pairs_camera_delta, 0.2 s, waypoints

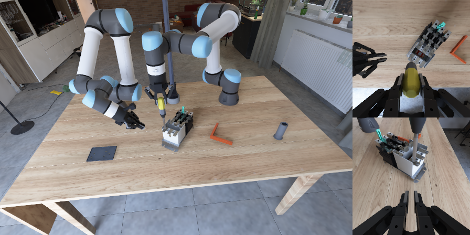R -195 41 910, 75 47 47, 8 63 -77, 11. L -73 -81 806, 6 75 66, 100 -10 2, 30. Camera 760, -6 -76 -65

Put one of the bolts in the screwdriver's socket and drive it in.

R: position x=+0 y=+0 z=+0 rotation rx=+0.0 ry=-0.3 rz=+0.4 | L: position x=+0 y=+2 z=+2 rotation rx=+0.1 ry=-0.1 rz=+0.1 grip=-30
